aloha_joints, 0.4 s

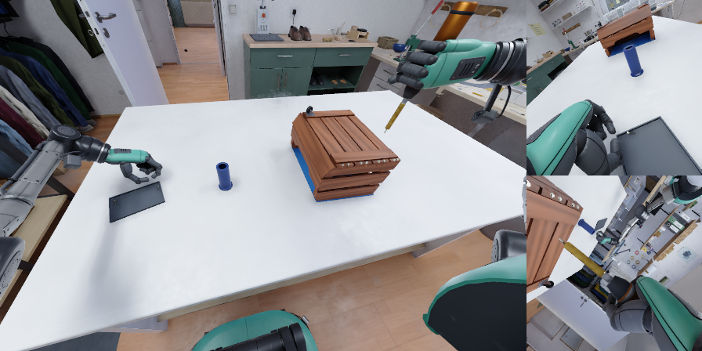R joints 28 54 30 95 114 -82 -136, 528 -419 1129, 96 24 -10, -26 95 -15, 0, tips 34 65 102, 20 39 66, 5 37 66, -9 34 62, -22 32 59. L joints 67 25 -29 38 83 -87 -70, 620 232 784, -17 -20 -97, -37 92 -12, 1, tips 18 -35 107, 19 -59 108, 7 -43 74, -10 -40 66, -22 -39 59. Torso joints 198. Base. Head -14 37. Camera 162 -21 1243, 65 -19 -74, -23 -97 4
[1.172, 0.437, -0.501, 0.657, 1.449, -1.525, -1.224, 0.01, 0.018, -0.035, 0.107, 0.019, -0.059, 0.108, 0.007, -0.043, 0.074, -0.010, -0.040, 0.066, -0.022, -0.039, 0.059, 0.482, 0.949, 0.523, 1.662, 1.997, -1.428, -2.375, 0.00, 0.034, 0.065, 0.102, 0.020, 0.039, 0.066, 0.005, 0.037, 0.066, -0.009, 0.034, 0.062, -0.022, 0.032, 0.059, 0.198, 0.000, 0.000, 0.000, -0.240, 0.652]

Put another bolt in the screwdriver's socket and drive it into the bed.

[1.171, 0.437, -0.501, 0.656, 1.450, -1.525, -1.225, 0.01, 0.017, -0.036, 0.107, 0.019, -0.059, 0.108, 0.006, -0.043, 0.074, -0.010, -0.040, 0.066, -0.021, -0.039, 0.059, 0.420, 0.918, 0.611, 1.495, 2.008, -1.575, -2.541, 0.00, 0.034, 0.065, 0.102, 0.021, 0.047, 0.057, 0.006, 0.047, 0.060, -0.010, 0.044, 0.054, -0.021, 0.039, 0.048, 0.198, 0.000, 0.000, 0.000, -0.239, 0.651]
